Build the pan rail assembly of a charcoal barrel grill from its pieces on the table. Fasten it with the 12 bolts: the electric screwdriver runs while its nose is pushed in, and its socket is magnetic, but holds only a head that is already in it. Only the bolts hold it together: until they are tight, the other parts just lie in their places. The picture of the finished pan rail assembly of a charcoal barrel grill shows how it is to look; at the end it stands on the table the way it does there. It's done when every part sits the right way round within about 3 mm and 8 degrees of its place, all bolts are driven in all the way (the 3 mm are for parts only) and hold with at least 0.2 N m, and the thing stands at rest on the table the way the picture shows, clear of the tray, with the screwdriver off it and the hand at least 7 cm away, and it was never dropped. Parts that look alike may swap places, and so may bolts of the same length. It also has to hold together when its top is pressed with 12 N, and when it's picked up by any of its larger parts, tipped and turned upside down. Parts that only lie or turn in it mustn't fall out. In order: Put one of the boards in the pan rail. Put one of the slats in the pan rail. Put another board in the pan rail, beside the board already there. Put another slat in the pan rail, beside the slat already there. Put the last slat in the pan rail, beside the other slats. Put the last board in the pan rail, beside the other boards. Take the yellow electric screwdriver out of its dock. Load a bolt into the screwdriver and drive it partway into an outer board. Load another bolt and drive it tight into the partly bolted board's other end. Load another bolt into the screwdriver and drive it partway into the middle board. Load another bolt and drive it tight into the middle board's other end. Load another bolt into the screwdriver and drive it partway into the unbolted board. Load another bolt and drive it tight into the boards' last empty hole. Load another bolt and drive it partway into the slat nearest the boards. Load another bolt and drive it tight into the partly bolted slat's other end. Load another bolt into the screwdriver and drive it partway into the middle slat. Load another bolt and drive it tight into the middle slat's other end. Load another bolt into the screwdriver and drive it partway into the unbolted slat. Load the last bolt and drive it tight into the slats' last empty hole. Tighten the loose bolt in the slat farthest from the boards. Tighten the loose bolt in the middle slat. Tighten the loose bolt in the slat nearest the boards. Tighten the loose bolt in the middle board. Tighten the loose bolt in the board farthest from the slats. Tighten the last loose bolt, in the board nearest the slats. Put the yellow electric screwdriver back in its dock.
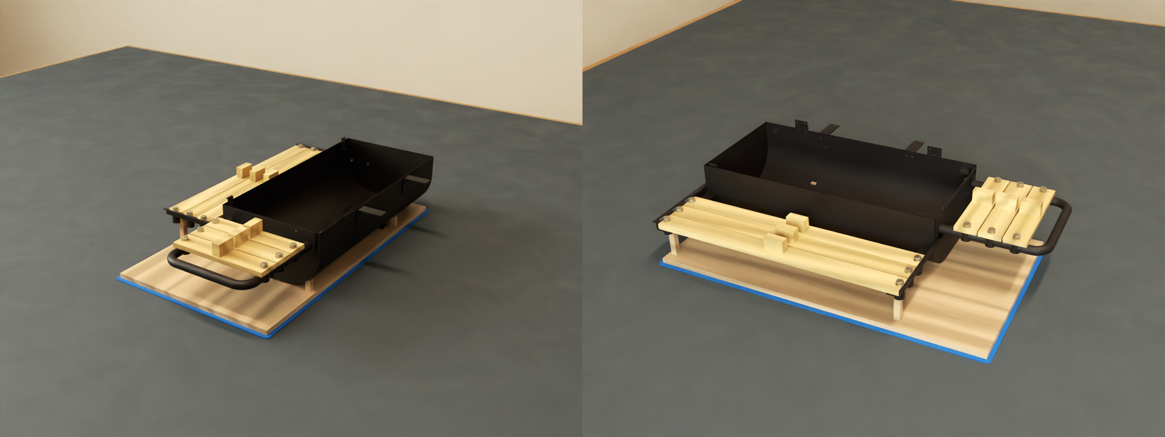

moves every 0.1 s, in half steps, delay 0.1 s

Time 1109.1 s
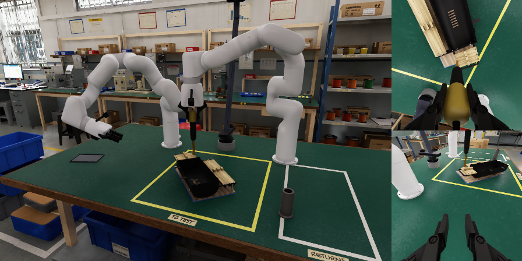C517 R397596540591542493493500400030e417505571 L494567520501600499400501503035e598489533

hold
hold
L500506500
hold
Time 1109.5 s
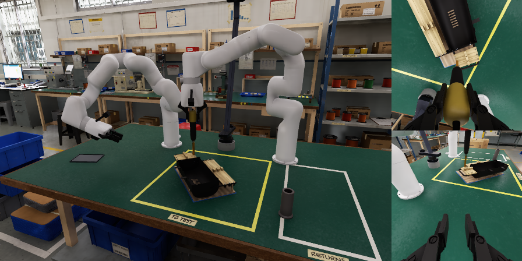C517 R397596540591542493493500400030e417505571 L494567520501600499400501502035e598489533

hold
hold
L502506499
hold
